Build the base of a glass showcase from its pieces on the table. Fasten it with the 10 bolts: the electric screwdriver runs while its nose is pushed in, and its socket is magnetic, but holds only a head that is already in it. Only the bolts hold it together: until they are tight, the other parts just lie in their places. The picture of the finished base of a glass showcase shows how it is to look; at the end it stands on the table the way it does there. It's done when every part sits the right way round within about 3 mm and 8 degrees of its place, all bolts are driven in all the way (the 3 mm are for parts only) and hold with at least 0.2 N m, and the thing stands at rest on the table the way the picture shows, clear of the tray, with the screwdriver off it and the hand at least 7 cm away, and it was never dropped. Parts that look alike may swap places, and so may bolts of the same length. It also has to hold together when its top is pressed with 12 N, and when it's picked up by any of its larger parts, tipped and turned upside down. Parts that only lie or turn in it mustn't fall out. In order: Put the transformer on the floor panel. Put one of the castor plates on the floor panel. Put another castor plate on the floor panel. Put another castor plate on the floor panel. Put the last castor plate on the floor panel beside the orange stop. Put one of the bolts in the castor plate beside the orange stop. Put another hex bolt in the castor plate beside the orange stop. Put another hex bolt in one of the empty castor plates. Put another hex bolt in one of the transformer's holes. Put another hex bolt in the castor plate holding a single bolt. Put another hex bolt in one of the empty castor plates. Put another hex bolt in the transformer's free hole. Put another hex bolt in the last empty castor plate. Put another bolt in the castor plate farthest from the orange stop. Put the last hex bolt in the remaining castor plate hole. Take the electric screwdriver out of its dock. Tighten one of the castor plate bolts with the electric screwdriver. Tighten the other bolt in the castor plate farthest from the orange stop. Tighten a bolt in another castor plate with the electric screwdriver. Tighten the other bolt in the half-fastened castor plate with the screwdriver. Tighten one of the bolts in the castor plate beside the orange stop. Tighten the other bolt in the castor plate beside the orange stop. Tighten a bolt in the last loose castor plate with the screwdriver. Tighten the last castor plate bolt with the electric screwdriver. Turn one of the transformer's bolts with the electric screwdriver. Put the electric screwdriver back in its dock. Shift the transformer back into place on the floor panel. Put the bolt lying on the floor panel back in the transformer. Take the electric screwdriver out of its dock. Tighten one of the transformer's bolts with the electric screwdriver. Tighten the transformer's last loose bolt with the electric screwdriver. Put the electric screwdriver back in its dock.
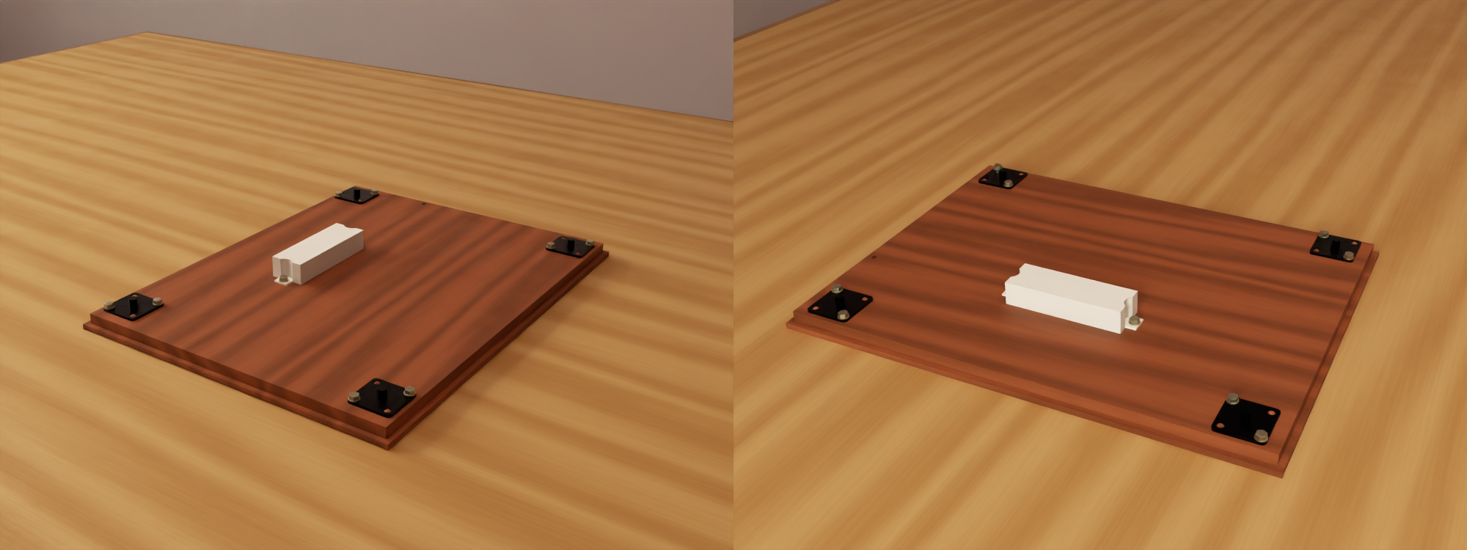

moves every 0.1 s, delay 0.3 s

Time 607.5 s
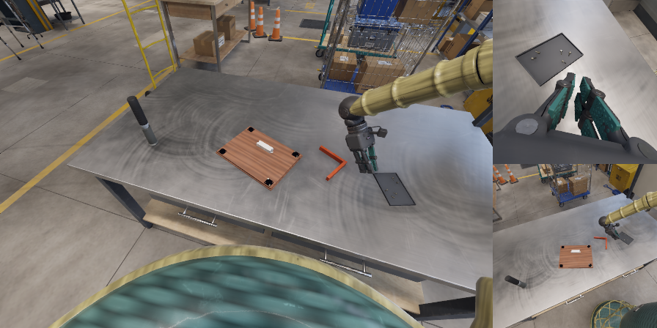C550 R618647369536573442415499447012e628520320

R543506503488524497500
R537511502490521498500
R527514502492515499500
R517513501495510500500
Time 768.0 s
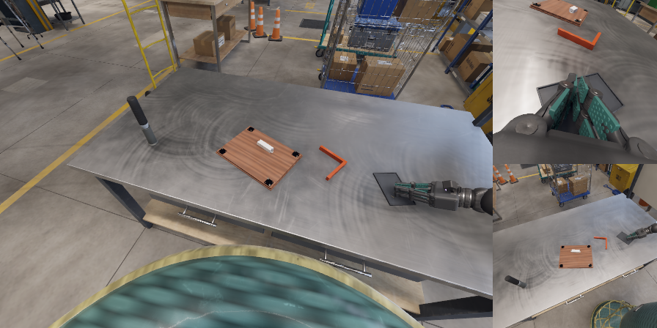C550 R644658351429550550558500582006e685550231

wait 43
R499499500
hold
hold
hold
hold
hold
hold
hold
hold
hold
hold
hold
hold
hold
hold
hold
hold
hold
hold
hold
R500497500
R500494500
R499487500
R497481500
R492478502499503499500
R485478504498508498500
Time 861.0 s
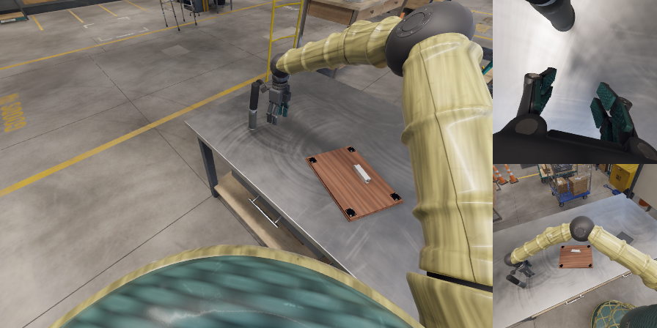C550 R537643443504600496565501576070e580533347

R499455500
R499456499
R498455500
R498455500
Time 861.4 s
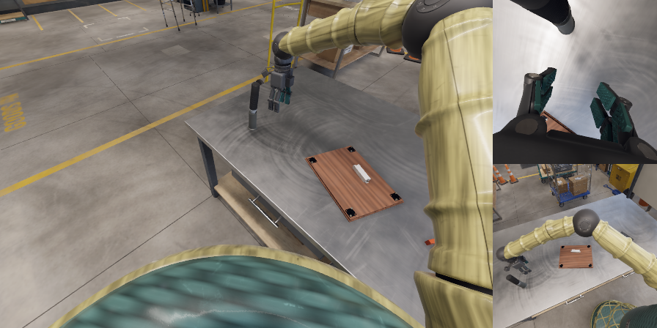C550 R537625443504600496565500576070e581523343

R499456500e500485492
R500455500
R501455500
R500454500
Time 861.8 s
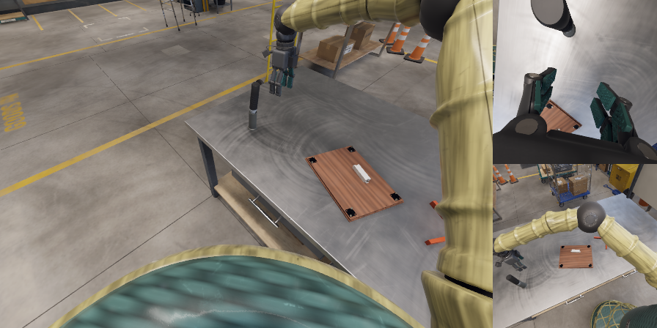C550 R537606443504600496565500576070e580515339

R500455499
R500455500e496489494
R500455500
R499456500
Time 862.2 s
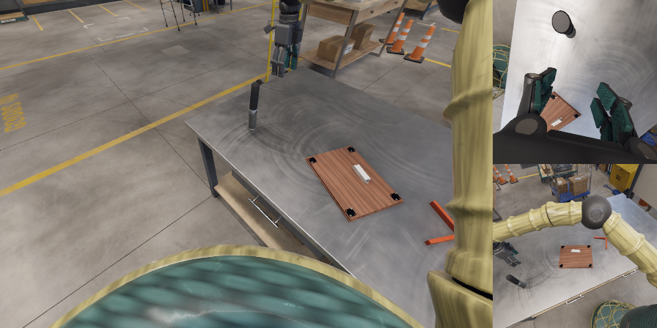C550 R537586443504600496565501576070e579508335

R498456500
R497458500500498500500
R495462501500495500500
R490471502500489500500
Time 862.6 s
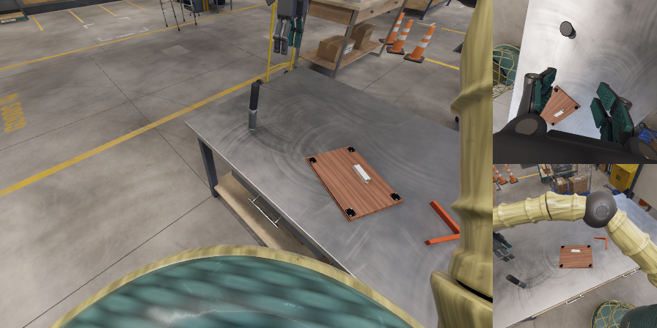C550 R537566443504600496565501576070e576503332

R484482502500483501500
R477492504501477501500e490507506
R473498505501473501500
R471500505501471502500
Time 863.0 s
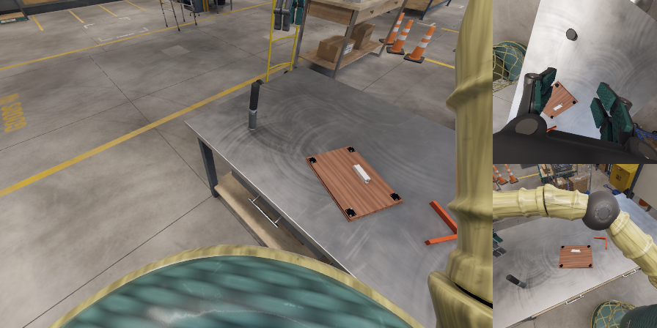C550 R535550443504600496558501581070e571500332

R470500505500470502500
R471502505500470502500
R473506507500471501500
R477516507500475501500
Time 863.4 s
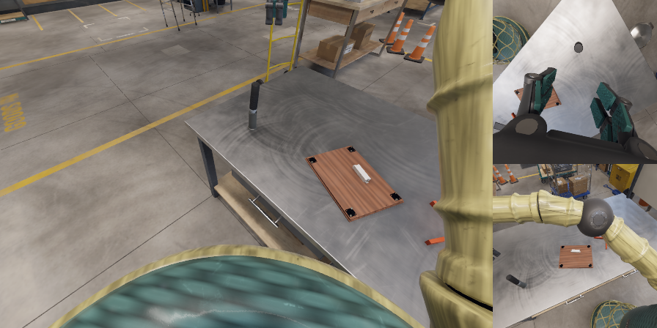C550 R524548445503600499523501597070e566503334

R482526506500480501500
R489534503500487502500e508512507
R494539502501493501500
R499542501501497500500
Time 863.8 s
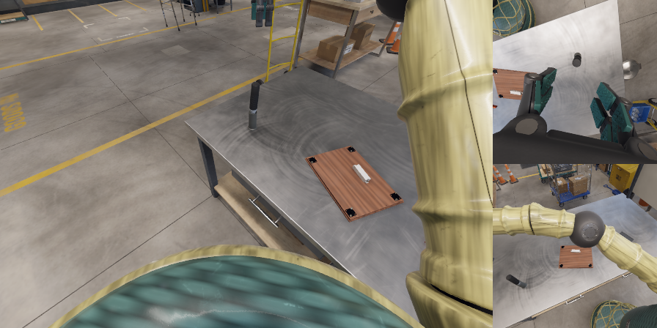C550 R513551448501600499481501598070e558509338

R499543499
R500541499
R500540500e511514506
R500541501
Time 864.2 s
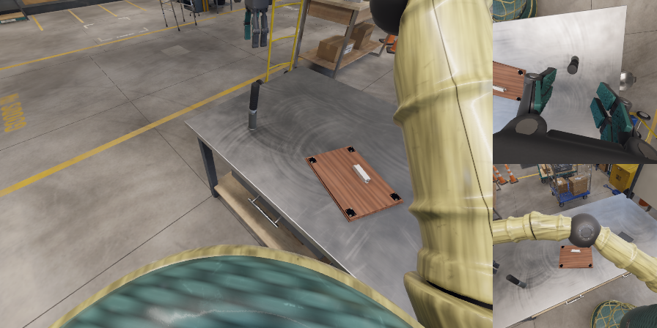C550 R509568449500600500468500595070e561514341

R500541501
R499535500
R499528499
R499518499
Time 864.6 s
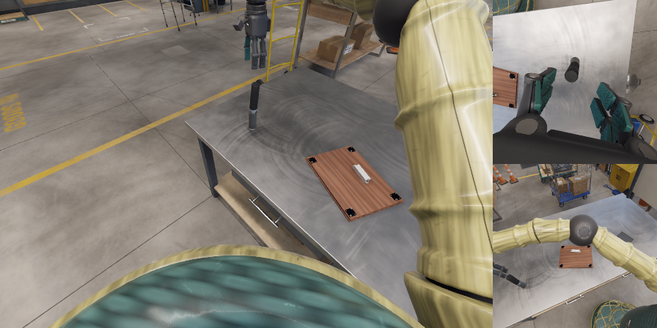C550 R509586449500600499468501595070e565520343

R499510500
hold
hold
hold
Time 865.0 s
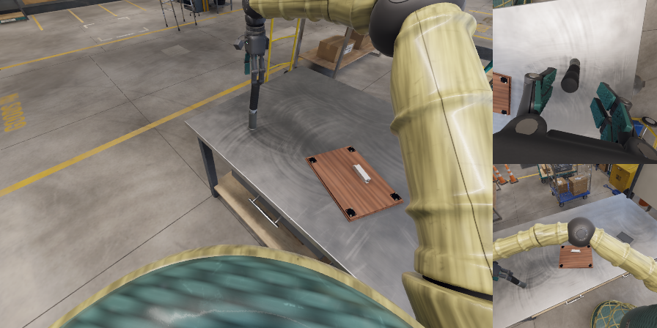C550 R509598449500600499468501595070e566523345

hold
R500500500
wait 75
R500501499
R501503499
R502507498
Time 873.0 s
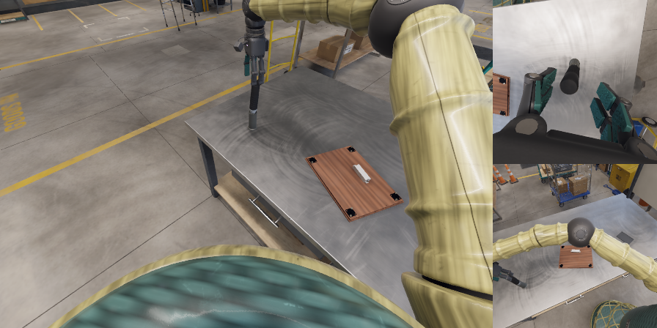C550 R509599449500600500468500595070e566524345

R503514497
R503521497500500501500
R502524497
R500525498e505512504
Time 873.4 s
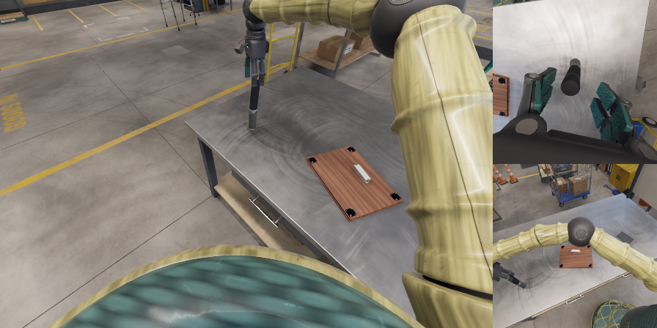C550 R509602448500600500468500595070e567524345

R499524499
R499524499
R500523500
R501518500
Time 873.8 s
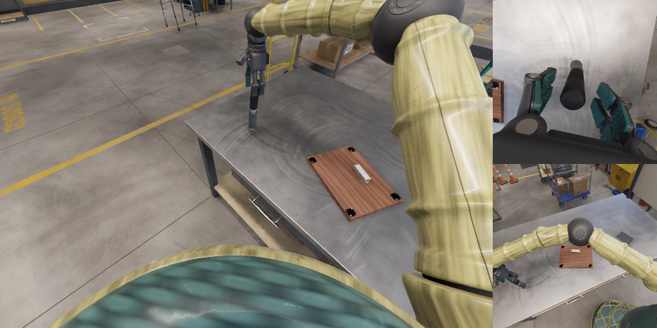C550 R510612447499600499468500595070e569527346

R501510500
R500505500
hold
hold
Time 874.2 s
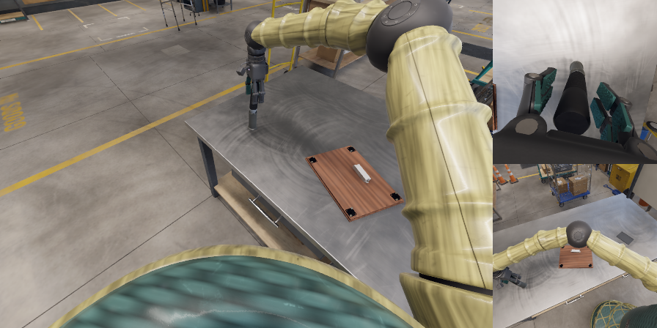C550 R510621447499600499468500595070e570531347

R500499500500500500460
R500499499500500500460
R500499499500500500460
R500500500500500500461
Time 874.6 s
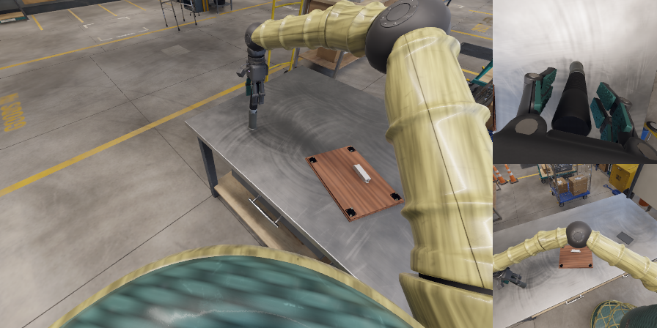C550 R510621448499600500468500595070e570532348

hold
hold
hold
R500500499499500499500
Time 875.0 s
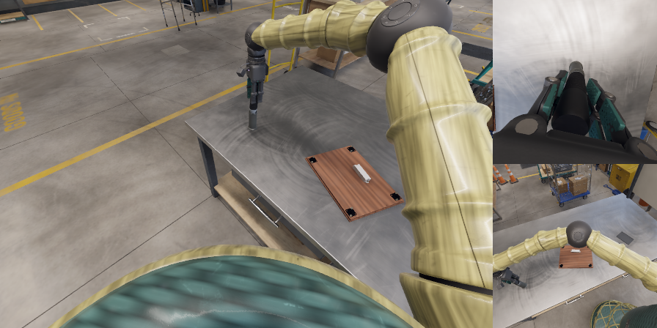C550 R510621448499600500468500595036e570532348

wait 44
R500498499
R501494499
R500482499
R500467499
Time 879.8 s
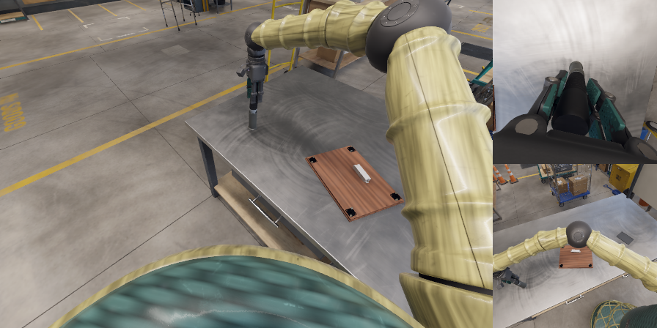C550 R510621448499600500468500595035e570532348

R498456499e500483494
R498453499
R500453500
R502453500
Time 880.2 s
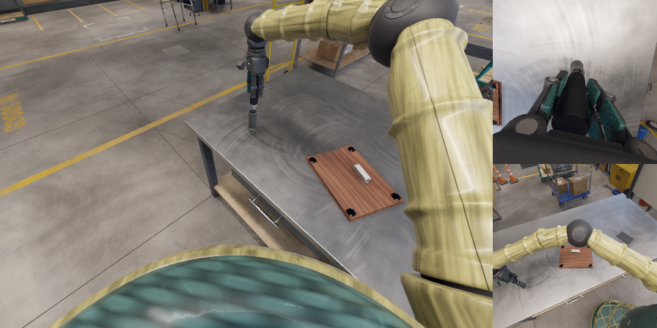C550 R510612447500600499468501595035e569529347

R503462498500501500500
R505473497500503500500
R510489492500507500500
R518500486500513500500e524487491
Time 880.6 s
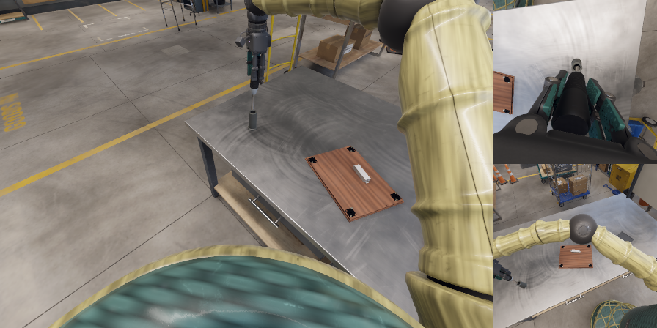C550 R510593447500600499468501595035e568521343

R528507478500519500500
R535510472500524501500
R539512469500527501500
R540513468499528500500
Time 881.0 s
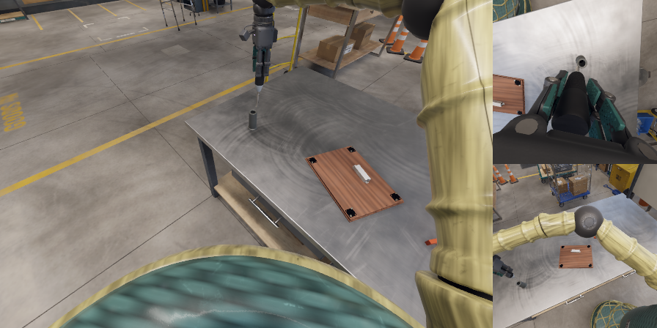C550 R516590443500600500482500598035e573515340

R540513468499529500500
R538511467499529500500e528480475
R539510467499529500500
R541511468499529500500
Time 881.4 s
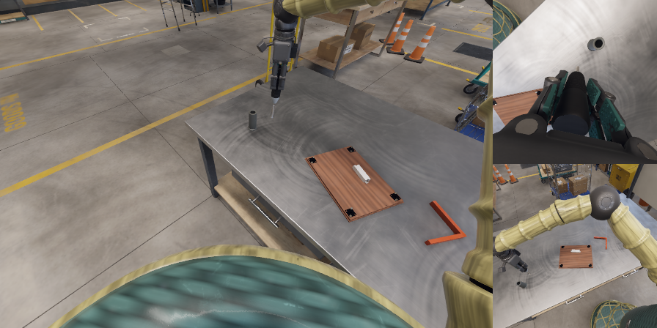C550 R533597430499600500523500597035e589505331

R540512469499529499500
R540513468500529499500e518482476
R539514468500528499500
R540515469499527500500
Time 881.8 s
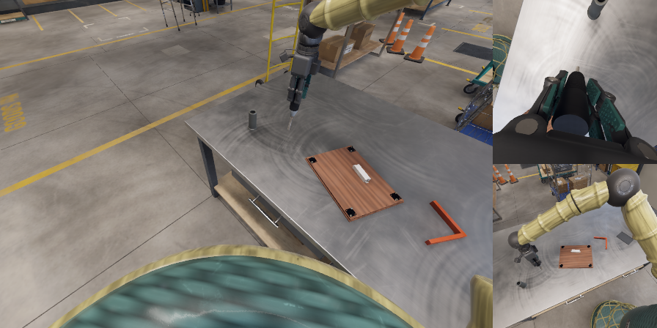C550 R550602416499600500562501578035e600496320

R534516474499523500500
R526516479500518500500
R515512486500511499500
R507505493499506499500
